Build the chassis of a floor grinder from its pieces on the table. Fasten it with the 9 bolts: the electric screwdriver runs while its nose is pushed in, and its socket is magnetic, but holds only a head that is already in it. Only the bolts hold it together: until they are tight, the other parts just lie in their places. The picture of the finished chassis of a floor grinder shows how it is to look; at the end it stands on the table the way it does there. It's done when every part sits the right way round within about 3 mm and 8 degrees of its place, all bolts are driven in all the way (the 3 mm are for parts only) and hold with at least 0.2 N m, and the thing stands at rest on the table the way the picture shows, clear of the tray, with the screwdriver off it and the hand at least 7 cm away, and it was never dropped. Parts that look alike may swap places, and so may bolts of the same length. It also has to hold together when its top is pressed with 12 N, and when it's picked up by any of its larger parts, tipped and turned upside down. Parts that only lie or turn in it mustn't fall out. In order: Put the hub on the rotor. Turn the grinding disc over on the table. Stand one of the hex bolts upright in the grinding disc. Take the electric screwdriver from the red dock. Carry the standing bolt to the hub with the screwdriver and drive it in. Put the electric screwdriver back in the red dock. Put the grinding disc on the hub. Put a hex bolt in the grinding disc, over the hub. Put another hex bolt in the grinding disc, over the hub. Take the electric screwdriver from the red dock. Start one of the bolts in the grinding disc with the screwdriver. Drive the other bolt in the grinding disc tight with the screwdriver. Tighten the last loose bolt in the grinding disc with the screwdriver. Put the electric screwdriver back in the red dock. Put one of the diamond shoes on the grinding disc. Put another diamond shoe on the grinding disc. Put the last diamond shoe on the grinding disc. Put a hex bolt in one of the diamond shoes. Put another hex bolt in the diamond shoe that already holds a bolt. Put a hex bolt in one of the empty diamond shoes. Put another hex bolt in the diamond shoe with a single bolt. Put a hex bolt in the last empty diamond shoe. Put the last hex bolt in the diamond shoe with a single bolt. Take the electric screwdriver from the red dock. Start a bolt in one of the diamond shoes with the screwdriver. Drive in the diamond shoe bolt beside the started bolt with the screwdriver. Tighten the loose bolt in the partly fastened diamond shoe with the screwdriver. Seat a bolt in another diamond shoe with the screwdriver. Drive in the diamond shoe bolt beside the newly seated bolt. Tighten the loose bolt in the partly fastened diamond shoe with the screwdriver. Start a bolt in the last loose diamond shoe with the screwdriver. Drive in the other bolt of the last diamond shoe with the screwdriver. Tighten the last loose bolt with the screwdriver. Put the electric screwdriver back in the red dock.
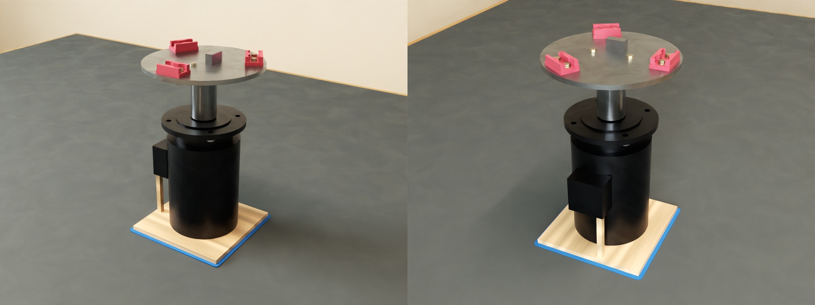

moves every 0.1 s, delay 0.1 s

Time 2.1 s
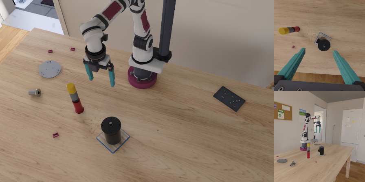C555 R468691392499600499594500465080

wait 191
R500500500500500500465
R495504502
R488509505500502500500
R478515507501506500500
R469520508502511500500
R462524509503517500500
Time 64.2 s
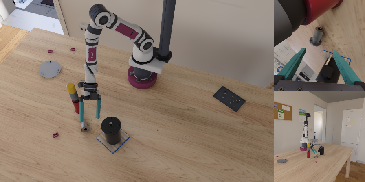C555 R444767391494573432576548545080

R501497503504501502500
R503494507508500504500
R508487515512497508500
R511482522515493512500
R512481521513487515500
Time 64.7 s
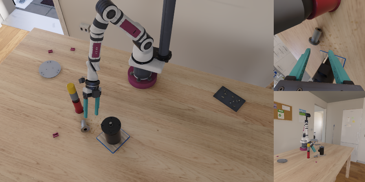C555 R446763395489580442570548553045

R510484516509481515500
R509487511507477514500
R508490507506476513500
R506493505506475512500
R505495505506475512500
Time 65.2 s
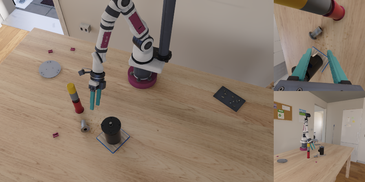C555 R451755402486585449532553579045

R504497504506476512500
R503498503507476512500
R502499501507476511500
R501500500507475510500
R501501499507475510500
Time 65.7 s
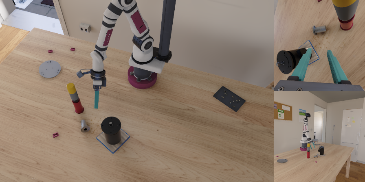C555 R453754404490588454477543588045

R501501499507475510500
R501501497507475509500
R501501497507475509500
R500502496507475508500
R500502496508475508500
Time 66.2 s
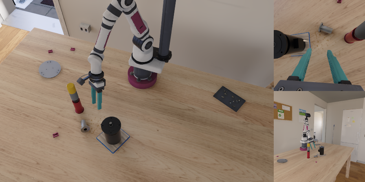C555 R453755403493592462438526574045

R500502496508475507500
R499503495508475506500
R498504495508474506500
R497503495509474506500
R496503494510475505500
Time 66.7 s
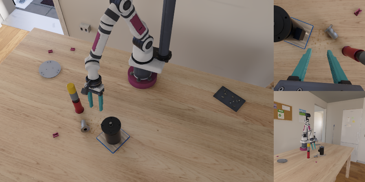C555 R453756401497596474408508539045

R494504493511475504500
R492504491511475503500
R491504490512476502500
R488505488514477502500
R484507486516478502500
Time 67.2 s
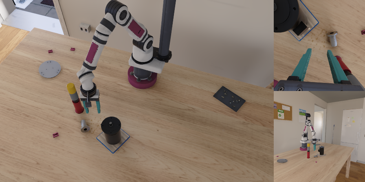C555 R449758397499600494400499495045

R479510483517480502500
R476512481517483503500
R478517483514487504500
R482520488510492504500
R489519495505496502500
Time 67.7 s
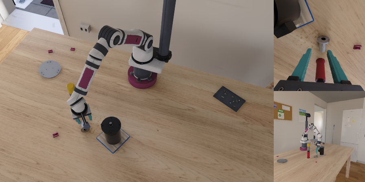C555 R437766388492597524407501464045

R495515500
R498509501
hold
hold
hold
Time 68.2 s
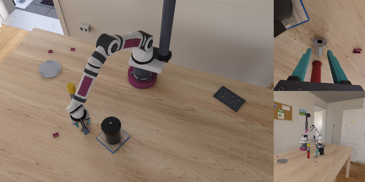C555 R436770388491596525407501463045

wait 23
R500504501
R500509503
R499514504
R498515504
R498514503500500501500
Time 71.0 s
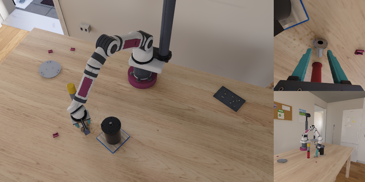C555 R435774389491597525407501463045

R499512503
R499509502
R499506502
R500504501
hold
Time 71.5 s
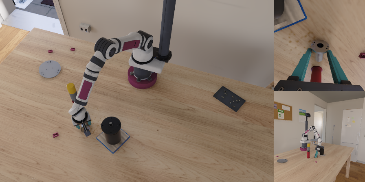C555 R435779391490596525407500463045

R500500500
R500499500500500500460
R500500500500500500460
R500500500500500500460
hold
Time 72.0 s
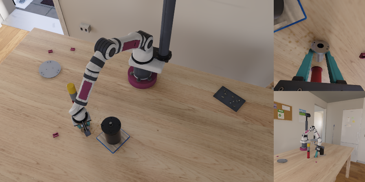C555 R435780391490596525407500463027

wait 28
R500499500
R500497500
R500492500
R501485500501498500500
R502478500502492499500
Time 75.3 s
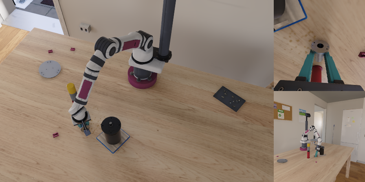C555 R435778391490596525407500462027

R502474500504484499500
R503474500506478499500
R504477500507475498500
R504480500507474498500
R504482499508474498500
